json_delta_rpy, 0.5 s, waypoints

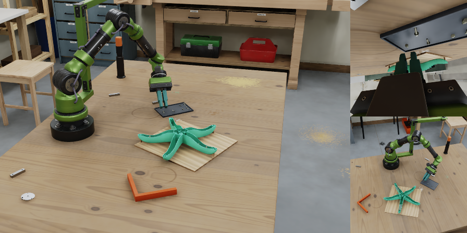R 303 255 40, 32 -63 -71, 89 46 0, 10. Camera 788 -1380 809, -23 87 -44, 97 25 -1

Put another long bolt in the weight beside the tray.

{"arm": {"position": {"x": 0.0, "y": 0.0, "z": -14.0}}}
